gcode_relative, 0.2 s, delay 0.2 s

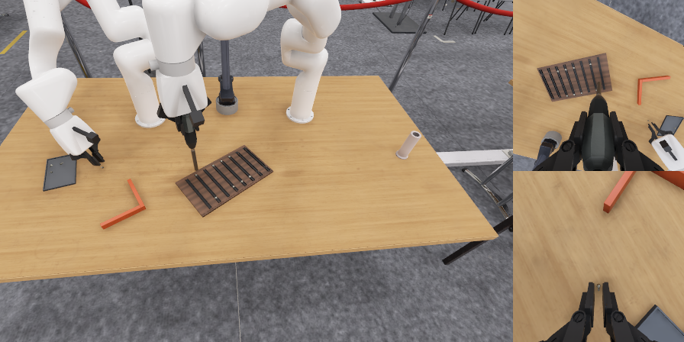R 327 -470 806, 22 37 -90, 88 -48 2, 11. L 472 -108 1073, -1 1 -100, 38 -93 -1, 30. Camera 1005 -18 1514, -63 11 -77, 11 99 6

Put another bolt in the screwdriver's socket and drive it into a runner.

T1 G91 G1 X0.5 Y0.0 Z0.3 A-7.3 B4.0 C0.1 S11.0
T2 G91 G1 X0.0 Y-0.1 Z0.0 A0.0 B0.0 C0.0 S0.0
